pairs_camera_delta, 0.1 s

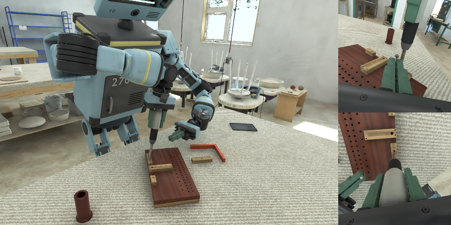R -54 47 809, -18 93 31, -91 -5 -40, 35. L 13 109 878, -70 32 -64, -71 -29 64, 2. Base. Camera 1303, 4 -93 -37

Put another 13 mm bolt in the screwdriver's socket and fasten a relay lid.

R: position x=+19 y=+3 z=+9 rotation rx=-3.2 ry=-2.8 rz=+6.7 grip=-34 | L: position x=+0 y=+0 z=+0 grip=-2 | base forward=+0 left=+0 turn_left=+0.0
